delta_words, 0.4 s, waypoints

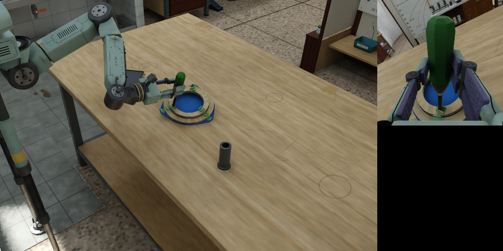R -44 750 1182, 83 16 54, 45 40 -80, 33. Base. Camera 927, 0 62 78, 100 0 0

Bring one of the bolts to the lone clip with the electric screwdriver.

R up 1 tipaway 0 close 14
